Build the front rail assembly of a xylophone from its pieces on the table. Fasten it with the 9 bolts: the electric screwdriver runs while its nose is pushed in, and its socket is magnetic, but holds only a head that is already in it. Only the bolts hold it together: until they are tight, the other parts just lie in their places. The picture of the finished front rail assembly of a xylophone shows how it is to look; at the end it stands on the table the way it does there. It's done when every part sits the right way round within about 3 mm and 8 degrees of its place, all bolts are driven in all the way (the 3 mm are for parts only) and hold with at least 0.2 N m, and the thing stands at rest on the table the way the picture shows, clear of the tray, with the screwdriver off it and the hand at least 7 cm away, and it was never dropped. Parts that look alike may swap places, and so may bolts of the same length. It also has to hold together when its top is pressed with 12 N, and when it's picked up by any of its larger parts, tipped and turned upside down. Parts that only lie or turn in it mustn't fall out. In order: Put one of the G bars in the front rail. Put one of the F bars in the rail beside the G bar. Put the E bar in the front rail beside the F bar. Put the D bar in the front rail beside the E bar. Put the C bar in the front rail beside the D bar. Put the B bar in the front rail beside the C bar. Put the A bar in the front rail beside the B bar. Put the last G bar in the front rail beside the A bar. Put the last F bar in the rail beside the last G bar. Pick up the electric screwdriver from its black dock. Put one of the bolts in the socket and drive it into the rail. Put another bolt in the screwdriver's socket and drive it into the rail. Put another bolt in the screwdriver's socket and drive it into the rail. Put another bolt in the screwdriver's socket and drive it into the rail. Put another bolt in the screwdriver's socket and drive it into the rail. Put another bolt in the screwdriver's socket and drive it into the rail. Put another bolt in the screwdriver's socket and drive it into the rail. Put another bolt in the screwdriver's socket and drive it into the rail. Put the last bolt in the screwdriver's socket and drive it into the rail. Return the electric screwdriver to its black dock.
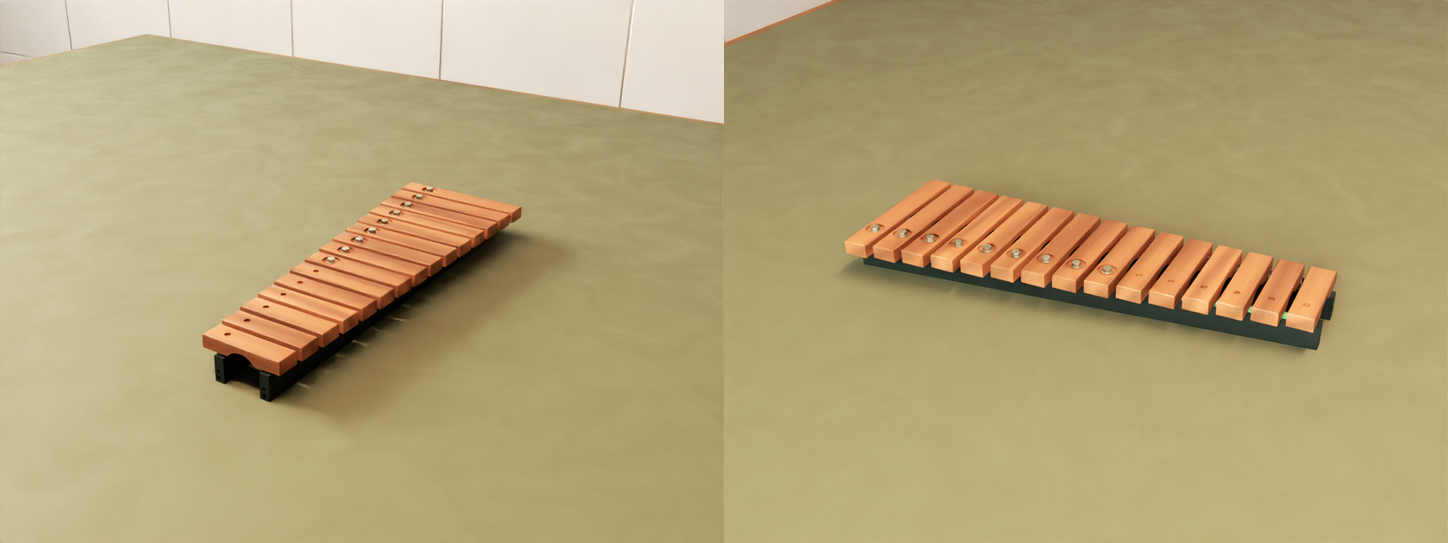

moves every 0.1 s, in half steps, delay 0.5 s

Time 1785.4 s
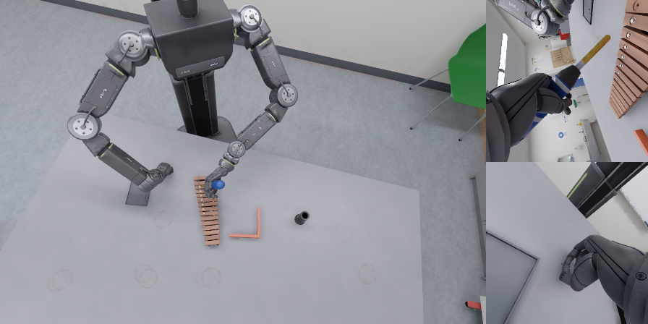C567 R424783351501600500524500597000t515535590i516545591m505538555r492535549l482534544e376691360 L485742313509545411597517518000t514453601i518440604m504467603r490451602l477452590e553707410

R500494502r500498503l501499502
R500486502m500500503r500499503
R500472502i500501501r500500502l500500501
R501458504r500500502l500500501
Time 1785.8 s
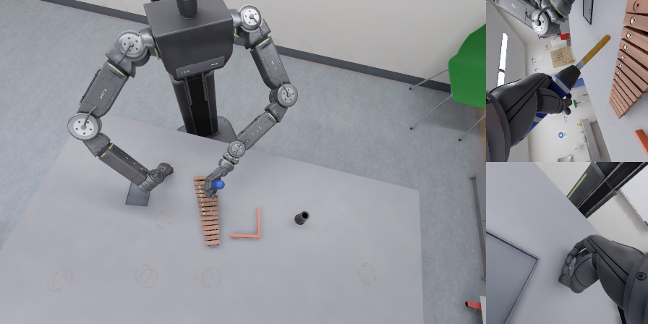C567 R424783351501600500524500597000t515531590i516548591m505537555r492535549l482534545e377691360 L485742313509545411597517518000t514453601i518440604m504467603r490451602l477452590e553707410

R499446502r500500502l500500501
R500448502l500500501
R500466502
R501484504
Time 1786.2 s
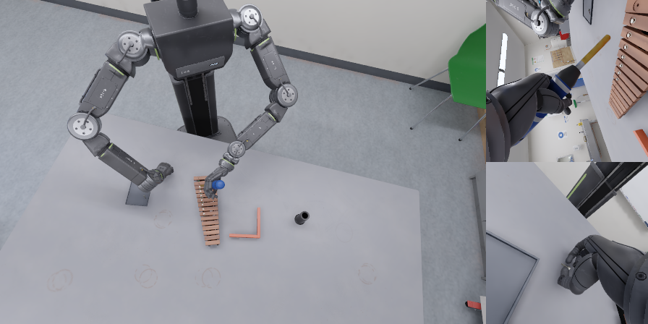C567 R424783351501600500524500597003t515528590i515551591m505536561r492533553l482532548e376691360 L485742313509545411597517518000t514453601i518440604m504467603r490451602l477452590e553707410

Rl500501501
hold
hold
hold
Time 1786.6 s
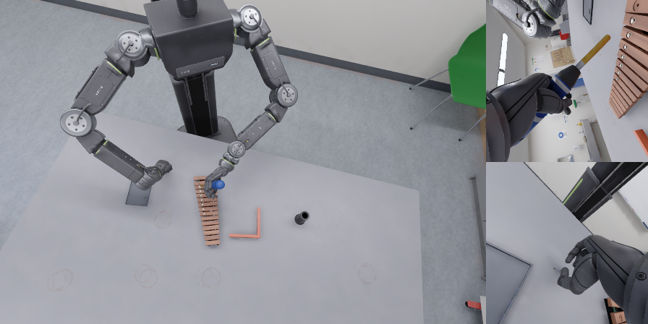C567 R424775351501600499524500597004t515528590i515552592m505537562r492533555l482532549e373686361 L485742313509545411597517518000t514453601i518440604m504467603r490451602l477452590e553707410

hold
R500498502
hold
hold
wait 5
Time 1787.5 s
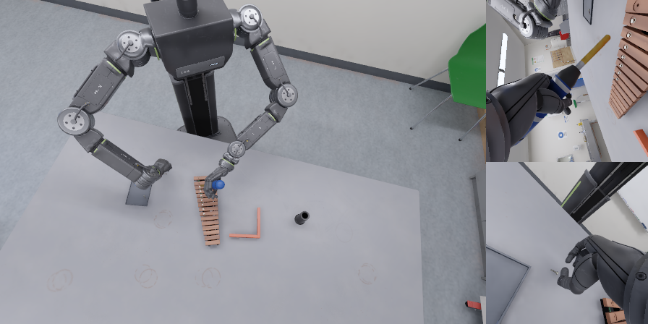C567 R424773351501600500524500597004t515528590i515552592m505537562r492534555l482533550e372686361 L485742313509545411597517518000t514453601i518440604m504467603r490451602l477452590e553707410

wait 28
R512498505499504496500 L501492504
R532500510499512490500 L499482504
R552500516500520484500 L498468507500502500500
R569502519500528475500 L496456509
R580500521501532471500 L494444510499502502500
R580498523501536471500 L493434512499502502500e521456484
R579494517503536470500 L491426513499502502500
R574492514503538472500 L491422513499502502500
R568488509503538472500 L490422511499502502500
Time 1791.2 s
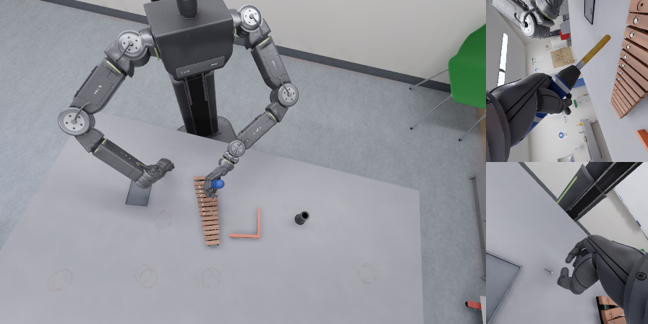C567 R428773352506600500530499595004t515528590i515552592m505537562r492534555l482533550e372686362 L485740314508545411597517518000t514453601i518440604m504467603r490451602l477452590e553705409

R566486506504540474500 L490422511499504502500
R561482503504540476500 L490420511497504503500e514444484
R556482502505542478500 L490420511
R551482499507542478500 L490420511497502503500
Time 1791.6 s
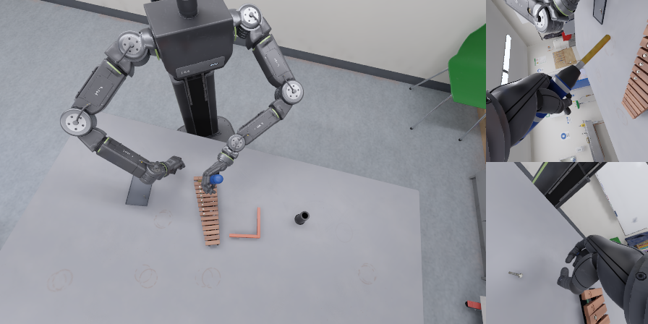C567 R442773355521598498547492588004t515528590i515552592m505537562r492534555l482533550e372689363 L484730315507544411597518516000t514453601i518440604m504467603r490451602l477452590e557699407

R546480494507542480500 L490420509499502502500
R541480491508542482500 L488420511499504502500
R537480491508542483500 L488422511499504502500
R532480488508544483500 L489422513497502503500
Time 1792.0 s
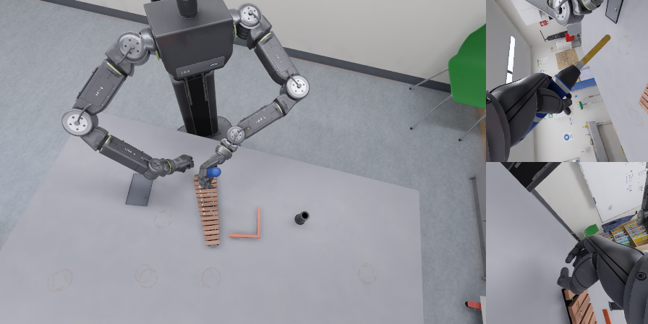C567 R454771355534594494564481574004t515528590i515552592m505537562r492534555l482533550e371692365 L482717316505543410597519514000t514453601i518440604m504467603r490451602l477452590e560690405

R528482487511544485500 L489422513497502503500
R523482484511544485500 L489422513497504503500
R518484483511544487500 L486422512497504505500e500444494
R512486481512544489500 L485424512497504505500
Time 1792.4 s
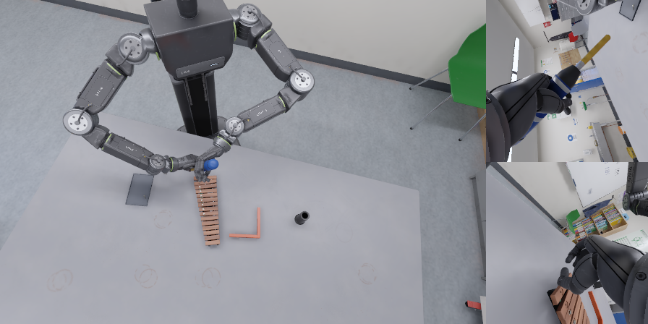C567 R462768354543590489577470556004t515528590i515552592m505537562r492534555l482533550e369695368 L480703318503542409597521513000t514453601i518440604m504467603r490451602l477452590e562680403

R505486480512542491500 L484424517497504505500
R499488482512542491500 L482426519495504503500
R495490481513544493500 L481428521495506505500
R491494482513544495500 L473440525493508506500
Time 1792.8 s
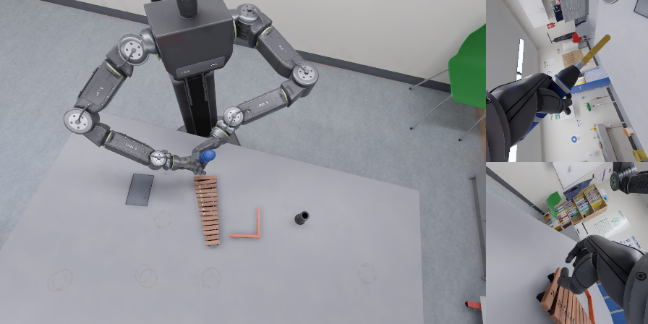C567 R467765351547587483586460532004t515528590i515552592m505537562r492534555l482533550e368698371 L477690319501540408597523510000t514453601i518440604m504467603r490451602l477452590e563672402

R488496478513544495500 L463458532490510509500
R484500479515544496500 L461492533490510509500
R479502483516542498500 L463526532490508509500
R475504484516542498500 L472552526492508508500
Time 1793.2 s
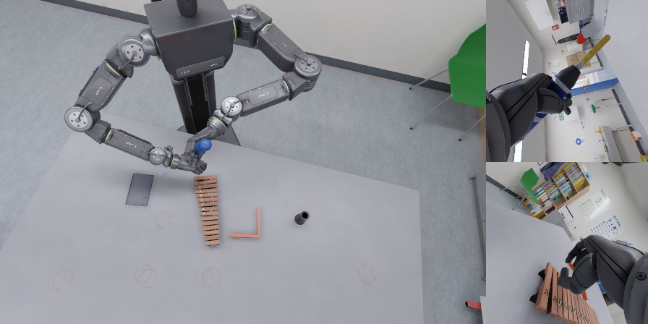C567 R468763347547585477588453507004t515528590i515552592m505537562r492534555l482533550e366701375 L475678321498537407596525508000t514453601i518440604m504467603r490451602l477452590e563663401

R472506487515542500500 L477568522493506506500
R468508488516544500500 L480572520495506505500
R465508492517542502500 L482574519497504503500e486582512
R459510494517542502500 L484574519497504503500
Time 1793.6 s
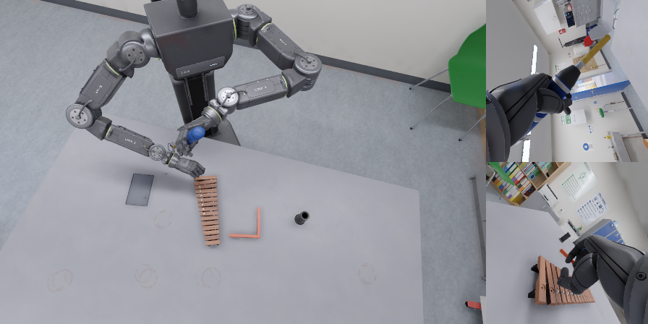C567 R466762343543586473585451479004t515528590i515552592m505537562r492534555l482533550e364705381 L469670325491532406596529501000t514453601i518440604m504467603r490451602l477452590e561663400

R458512496517542504500 L486572516497504503500
R454514499518542506500 L487572516497504503500
R452514504518542506500 L488572518497504503500
R448514507518540508500 L489574515497502503500
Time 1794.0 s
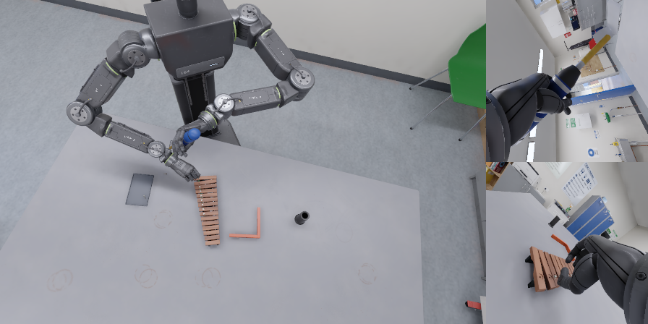C567 R461764340536589472576454454004t515528590i515552592m505537562r492534555l482533550e362706385 L464680329486528405594533496000t514453601i518440604m504467603r490451602l477452590e559679400

R445518510518540508500 L489574515497502503500
R444518514521540509500 L489576513499502502500
R442518517521540509500 L489576513499502502500
R440516524521540511500 L488576511499502502500t499488494
